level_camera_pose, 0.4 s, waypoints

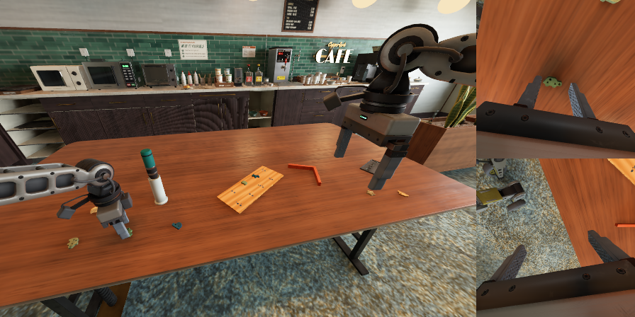R 254 196 301, 0 100 0, -4 0 100, 110. L -353 445 336, 0 100 1, -51 -1 86, 49. Base. Head -12 30. Camera 473, 0 51 86, 100 0 0
R564549325500600500496500600110 L412611334500600501449499586049 B500500500 E500500

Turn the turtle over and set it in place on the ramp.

L414615333500600500448500585049 E501500
